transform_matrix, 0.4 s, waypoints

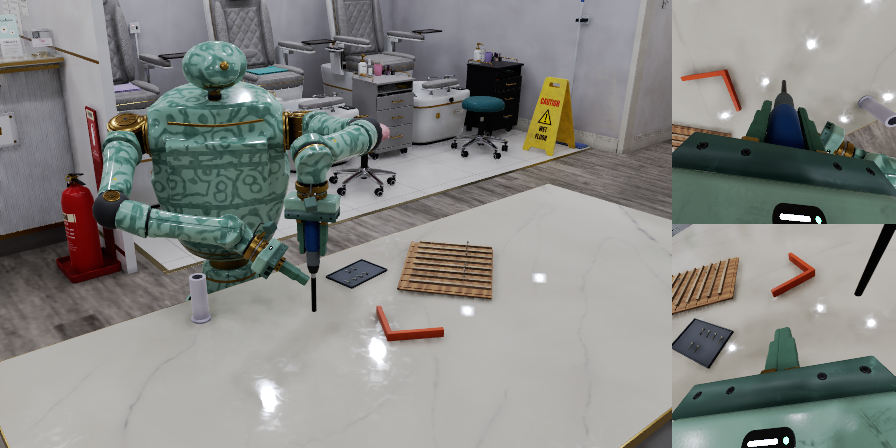R 494 207 84, 29 81 -51, 94 -34 0, 0. L 628 222 225, 0 0 -100, -33 -94 0, 34. Base. Camera 1943 129 816, -92 10 -38, 11 99 0
right matrix: 0.168 0.942 0.290 0.494 0.476 -0.336 0.813 0.207 0.863 0.002 -0.505 0.084; gripper: 0.000
left matrix: 0.943 -0.333 -0.005 0.628 -0.333 -0.943 -0.001 0.222 -0.004 0.003 -1.000 0.225; gripper: 0.034
base: 0.000 0.000 0.000

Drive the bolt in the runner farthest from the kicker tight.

right matrix: 0.169 0.942 0.291 0.493 0.476 -0.337 0.812 0.208 0.863 0.001 -0.505 0.084
left matrix: 0.943 -0.333 -0.003 0.627 -0.333 -0.943 -0.003 0.223 -0.002 0.004 -1.000 0.226; gripper: 0.000
base: -0.034 0.057 0.000
